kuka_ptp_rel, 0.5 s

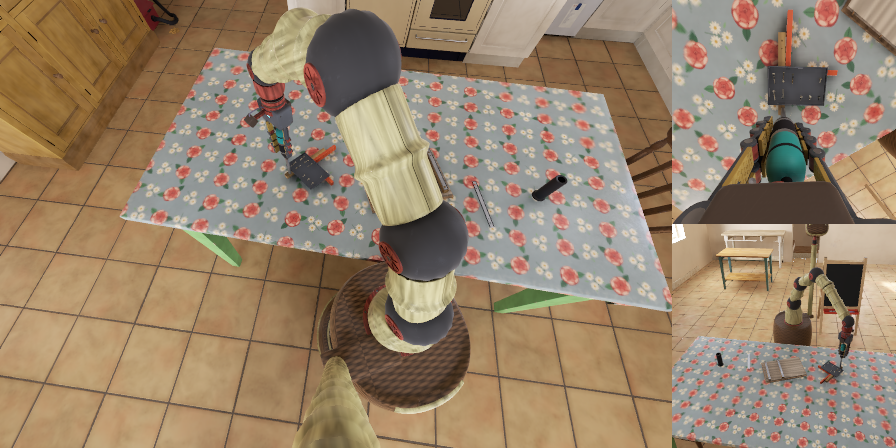R joints -13 23 22 81 3 56 73, 640 155 929, -3 3 -100, -88 -47 1, 34. Torso joints 155. Base. Camera 35 175 1622, 38 -13 -91, -31 -95 0

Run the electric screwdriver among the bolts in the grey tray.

PTP_REL {A1 -0.05, A2 0.20, A3 0.14, A4 -0.03, A5 0.01, A6 -0.30, A7 0.03}
GRIP(0.4)
